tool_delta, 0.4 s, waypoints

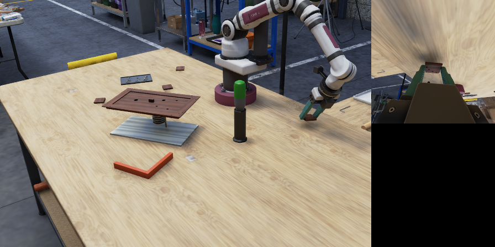R 392 626 1256, -21 84 50, -97 -10 -24, 41. Camera 667, -3 45 89, 100 6 0

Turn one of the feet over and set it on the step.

R534532471483525555490
